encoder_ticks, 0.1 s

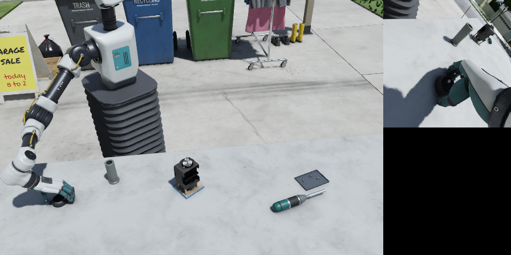R joints 25 53 67 86 -97 -90, 409 -512 775, 0 0 -100, 25 97 0, 75, tips 15 2 124, 21 92 125, 4 92 125, -12 93 121, -28 93 107. Torso joints 288. Base. Camera 1499 -569 1750, -68 45 -58, 59 81 -6
2331,2654,2806,3029,947,1026,75,15,2,124,21,92,125,4,92,125,-12,93,121,-28,93,107,288,0,0,2048

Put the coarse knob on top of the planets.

2331,2654,2806,3028,947,1026,60,15,16,125,21,85,126,4,88,125,-12,89,121,-28,91,108,288,0,0,2048
